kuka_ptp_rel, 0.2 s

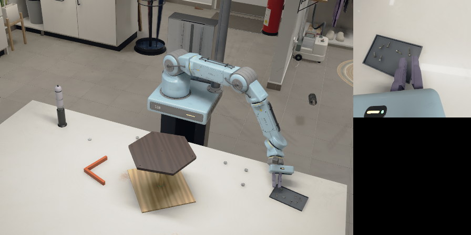R joints -67 76 6 72 -116 53 -55, 417 617 37, 78 23 -58, 28 -96 0, 12. Torso joints 585. Base. Camera 1853 623 1266, -79 -27 -56, -36 93 6

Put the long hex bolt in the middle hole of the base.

PTP_REL {A1 -0.11, A2 0.43, A3 -0.15, A4 -0.41, A5 -0.09, A6 -0.09, A7 -0.32}
